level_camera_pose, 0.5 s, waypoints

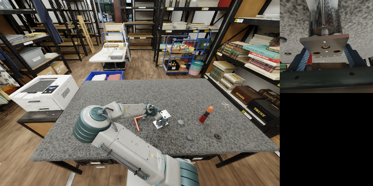R 175 639 454, 61 74 28, -41 -1 91, 75. Base. Camera 766, 0 66 75, 100 0 0
R544660363561574528459499591075 B500500500

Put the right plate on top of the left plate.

R544660363561574528459500591065
